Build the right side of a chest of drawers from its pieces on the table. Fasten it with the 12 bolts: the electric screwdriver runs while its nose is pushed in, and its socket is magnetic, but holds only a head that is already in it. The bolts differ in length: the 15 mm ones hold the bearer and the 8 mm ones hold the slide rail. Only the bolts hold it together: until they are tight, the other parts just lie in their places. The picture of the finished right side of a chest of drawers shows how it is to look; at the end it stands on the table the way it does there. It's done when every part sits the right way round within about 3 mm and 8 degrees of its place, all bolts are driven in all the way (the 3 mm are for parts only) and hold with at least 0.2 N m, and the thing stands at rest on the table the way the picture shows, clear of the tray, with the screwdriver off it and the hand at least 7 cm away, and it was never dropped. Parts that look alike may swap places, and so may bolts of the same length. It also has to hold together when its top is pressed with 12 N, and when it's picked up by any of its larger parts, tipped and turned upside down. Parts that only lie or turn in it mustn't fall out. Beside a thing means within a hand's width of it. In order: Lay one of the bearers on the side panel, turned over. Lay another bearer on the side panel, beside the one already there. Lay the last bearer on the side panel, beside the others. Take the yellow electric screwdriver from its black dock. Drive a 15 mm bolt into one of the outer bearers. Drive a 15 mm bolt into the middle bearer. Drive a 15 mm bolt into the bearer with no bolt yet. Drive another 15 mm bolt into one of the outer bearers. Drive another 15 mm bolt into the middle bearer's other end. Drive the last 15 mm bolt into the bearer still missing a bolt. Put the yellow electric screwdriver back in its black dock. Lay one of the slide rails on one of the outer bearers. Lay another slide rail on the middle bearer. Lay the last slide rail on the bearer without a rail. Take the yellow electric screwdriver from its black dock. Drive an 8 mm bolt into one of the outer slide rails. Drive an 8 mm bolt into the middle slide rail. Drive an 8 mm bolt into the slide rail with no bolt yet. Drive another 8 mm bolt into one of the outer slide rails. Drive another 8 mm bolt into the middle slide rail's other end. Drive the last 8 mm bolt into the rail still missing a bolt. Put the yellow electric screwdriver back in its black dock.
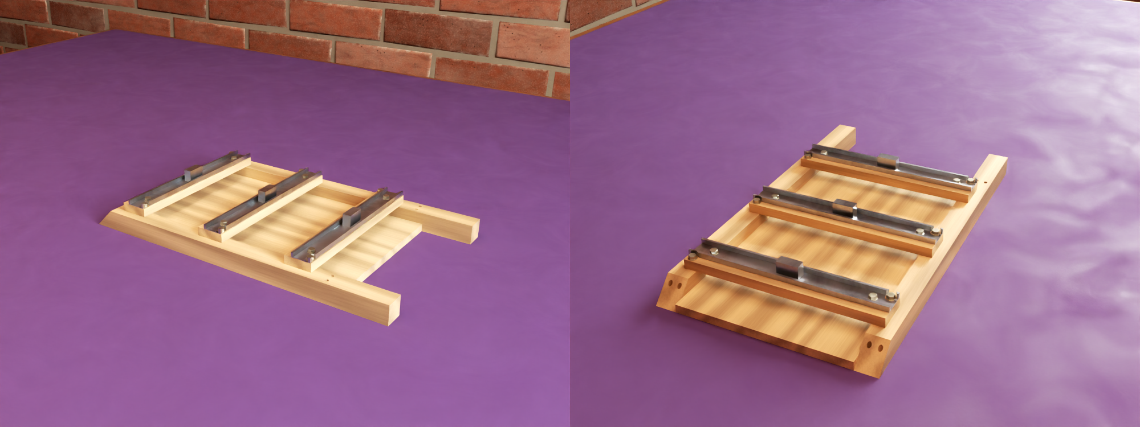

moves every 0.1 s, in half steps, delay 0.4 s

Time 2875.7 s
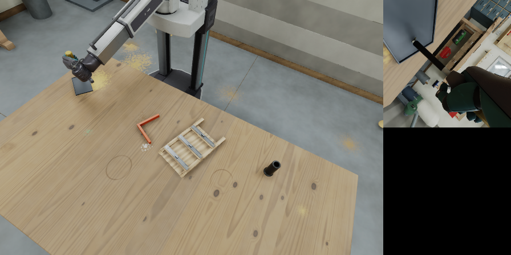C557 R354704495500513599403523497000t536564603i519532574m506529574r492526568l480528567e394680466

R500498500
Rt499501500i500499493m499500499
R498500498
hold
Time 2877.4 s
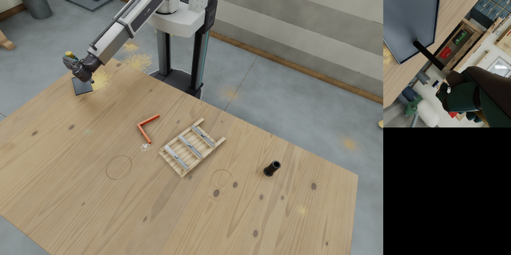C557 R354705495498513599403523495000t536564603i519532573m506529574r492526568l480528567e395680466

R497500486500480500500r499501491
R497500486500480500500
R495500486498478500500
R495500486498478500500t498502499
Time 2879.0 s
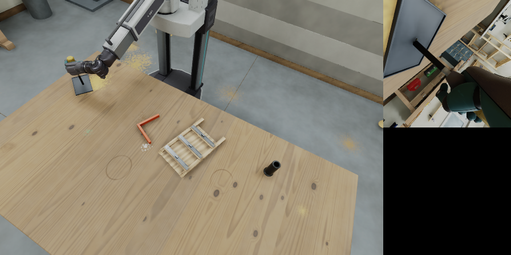C557 R350705482442513580423523441000t536564603i519531574m505529574r491526568l480528567e412679478

R497500484500478500500r501501492
R499500482500478500500
R499500482500480500500
R499502482500480500500
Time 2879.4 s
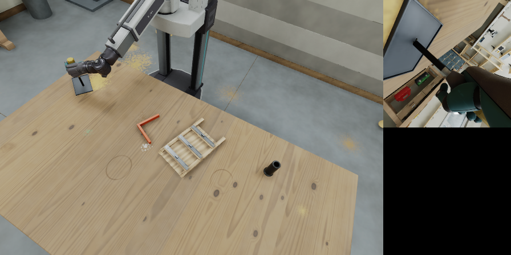C557 R350705478431514571433523430000t536564603i519531574m506529574r491526568l480528567e414679482

R499502482498478500500i501500493
R501500482498478498500
R501500482500478498500
R499500480500478500500r500500491
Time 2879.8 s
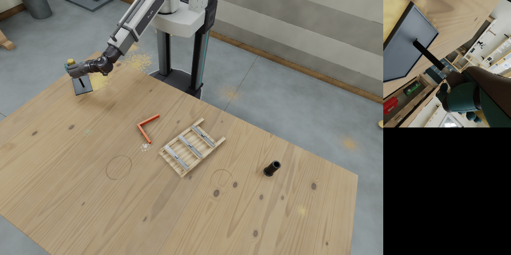C557 R349705474421513560444523421000t536564603i519531574m505529574r492526568l480528567e416679485

R499500480500478500500
R501500480500478500500
R503500482500480500500r499501492
R501500482498480500500
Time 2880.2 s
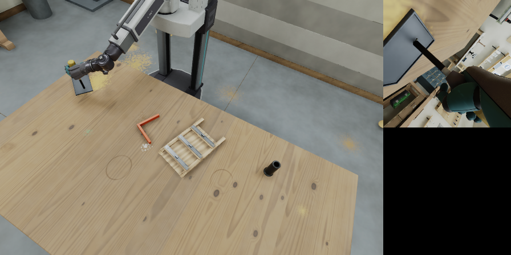C557 R349705470413514547457523413000t536564603i519532573m505529574r492526568l480528567e417679490

R501500482498480500500
Ri501499493
R500500496500496498500
hold
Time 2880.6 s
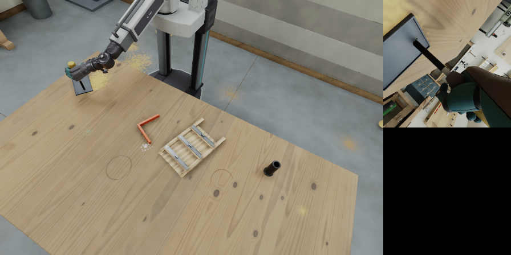C557 R350705465407513533470523407000t536564603i519532573m505529574r492526568l480528567e416679493

hold
hold
hold
Rr500501491
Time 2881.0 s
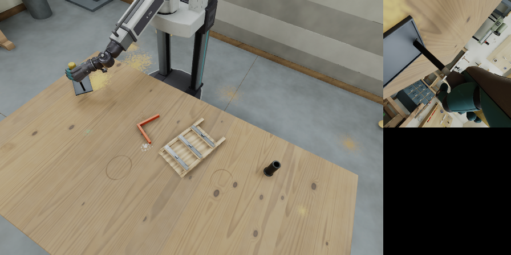C557 R350705463404513526477523405000t536564603i519532573m505529574r491526568l480528567e416678494

Rm500499500
hold
hold
hold
hold
Rm500501500
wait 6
Rm501500499
Rr501501492
hold
Rm500500499
hold
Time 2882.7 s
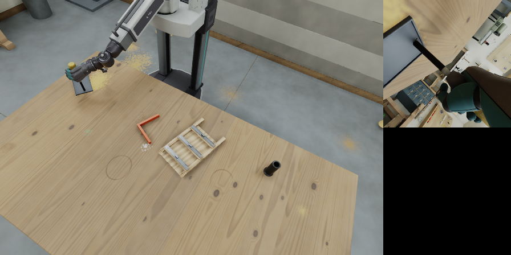C557 R350705463404513526477523405000t536564603i519531574m506529574r492526568l480528567e416678494

Ri501498493
Rm499500499r500501492
hold
hold
Rr499501492
R498500500502500498500
Ri501499493
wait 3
Rm501500500
R500500502500504500500
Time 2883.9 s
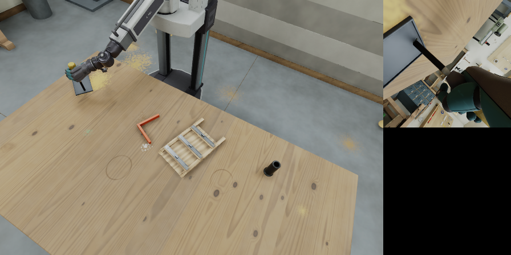C557 R350705463404514526477523405000t536564603i519531574m505529574r491526568l480528567e416678494

R500500506500514500500
R502500508500524498500
R502500508500528498500r500501491
R504500508500530500500m499500500
R505500510500530500500
R504500508500526500500
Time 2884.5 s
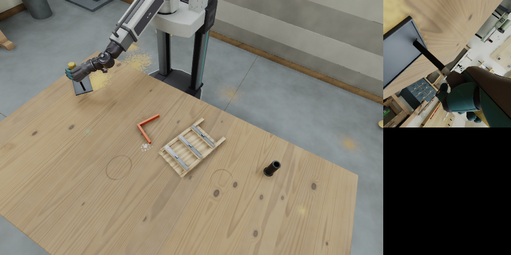C557 R350705464407514535469523408000t536564603i519531574m506529574r491526568l480528567e417678491

hold
R500500500500506500500
hold
Ri501500493
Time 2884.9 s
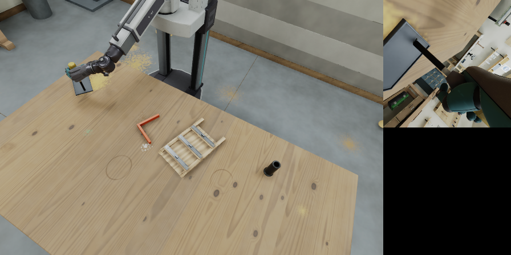C557 R351705467416514552451523416000t536564603i519531574m505529574r492526568l480528567e418679483

hold
Rm501500500
hold
hold
hold
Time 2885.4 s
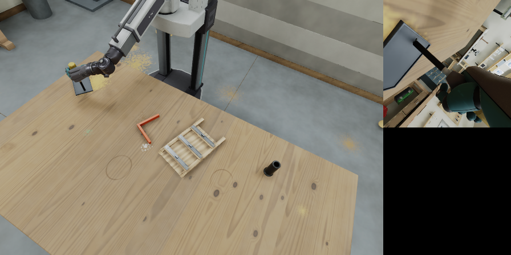C557 R352705467417513555449523417000t536564603i519532573m506529574r492526568l480528567e418679482

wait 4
Rm499500499
Ri500499493r501502491
hold
hold
hold
Ri501499493
Rr500501491
hold
Rm501500500
hold
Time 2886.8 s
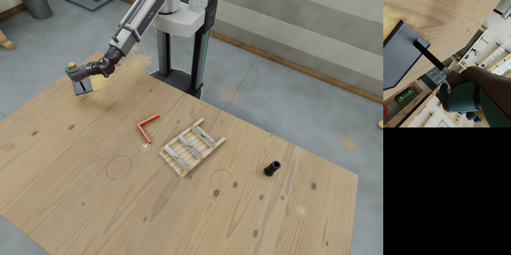C557 R352705467417513555449523417000t535564603i519532573m505529574r492526568l480528567e418679482

hold
Rr499501491
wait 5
Rm499501500r500501491
Ri502499493
hold
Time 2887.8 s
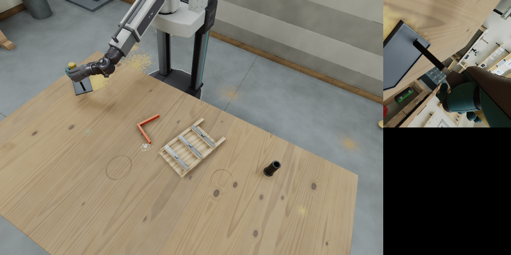C557 R352705467417513555449523417000t536564603i519532573m506529574r491526568l480528567e418679482

hold
Rm500500499
hold
Rm501499499
hold
Ri501499493
hold
hold
Rr501500491
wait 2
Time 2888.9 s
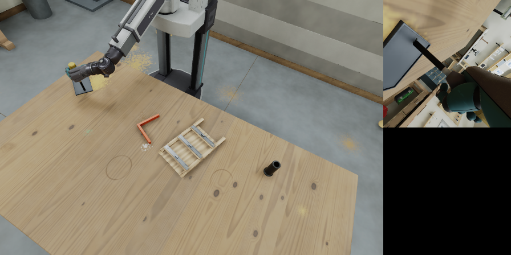C557 R352705467417513555449523417000t536564603i519532573m506529574r491526568l480528567e418679482

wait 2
R498494500m499500500r500501491
R498488500500500498500i500498493
R498484502498502496500
R498482506496506492500
R499476510493516486500
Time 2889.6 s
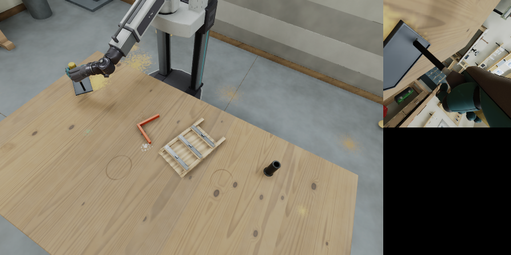C557 R352705467417513555449523417000t536564603i519532573m506529574r492526568l480528567e418679482

R499474516489524477500
R497480522484534467500m501500499r499501492
R496484530482540461500i501499494
R494490532479546455500
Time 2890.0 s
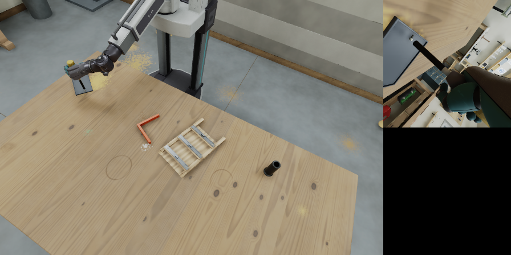C557 R352701469421519559446524419000t536564603i519531573m505529574r492526568l480528567e417673482

R494498534477548453500
R496512534477548453500
R496524536477550453500
R494538538477550451500m500499500
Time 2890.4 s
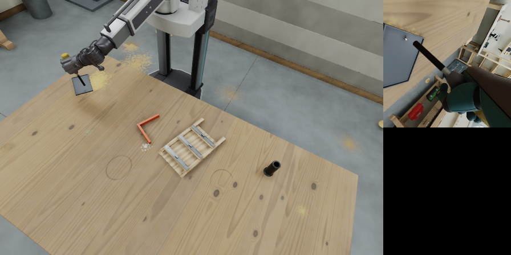C557 R352699475448545573433531433000t536564603i519531574m506529574r491526568l480528567e408660478

R494548538475550453500
R494556538477548455500
R494560536479544457500r500501491
R494564530482536465500m500500499
